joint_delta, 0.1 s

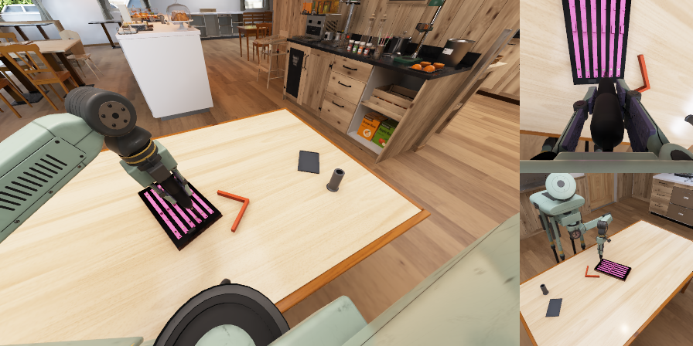R joints -75 100 64 123 64 97 -76, 590 35 179, 5 -15 -99, 36 -92 16, 31. Torso joints 576. Base. Head -26 45. Camera 229 -36 548, 63 -31 -71, -44 -90 0

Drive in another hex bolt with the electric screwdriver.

R554560521487495524460470 B500500500
